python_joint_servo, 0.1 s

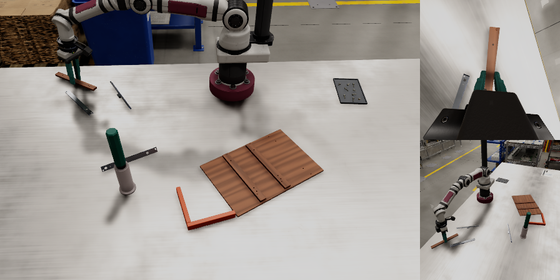R joints 94 75 35 -21 73 7, -42 -597 785, -1 -12 -99, -86 51 -5, 19. Camera 1082 -115 1591, -70 2 -72, 3 100 0
arm.servo_j([1.640, 1.312, 0.616, -0.359, 1.283, 0.117])
arm.gripper.move(0.019)

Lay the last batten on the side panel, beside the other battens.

arm.servo_j([1.622, 1.213, 0.690, -0.366, 1.309, 0.126])
arm.gripper.move(0.000)
